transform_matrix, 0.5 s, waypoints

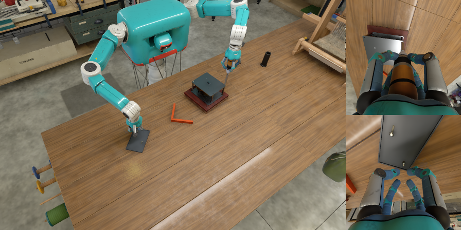R 495 -403 827, -23 10 -97, -91 -37 17, 24, tips 0 -19 123, 19 0 123, 0 19 123, -18 0 123. L 542 186 1020, 2 -1 -100, 47 88 0, 28, tips 0 20 122, 22 0 122, 0 -21 122, -19 0 121. Base. Camera 1206 -613 1845, -52 33 -79, 53 85 0
right matrix: 0.343 -0.912 -0.226 0.495 -0.923 -0.372 0.100 -0.403 -0.175 0.174 -0.969 0.827; gripper: 0.024; thumb: 0.000 -0.019 0.123; index: 0.019 0.000 0.123; middle: 0.000 0.019 0.123; ring: -0.018 0.000 0.123
left matrix: -0.880 0.474 0.021 0.542 0.474 0.880 -0.007 0.186 -0.022 0.004 -1.000 1.020; gripper: 0.028; thumb: 0.000 0.020 0.122; index: 0.022 0.000 0.122; middle: 0.000 -0.021 0.122; ring: -0.019 0.000 0.121
base: 0.000 0.000 0.000

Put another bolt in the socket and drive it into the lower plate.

right matrix: 0.348 -0.910 -0.223 0.495 -0.921 -0.377 0.099 -0.402 -0.174 0.171 -0.970 0.827; gripper: 0.025
left matrix: -0.880 0.474 0.022 0.540 0.474 0.880 -0.007 0.184 -0.023 0.004 -1.000 1.021; gripper: 0.014; thumb: 0.002 0.001 0.111; index: -0.010 -0.003 0.100; middle: 0.009 0.010 0.102; ring: 0.000 -0.003 0.111
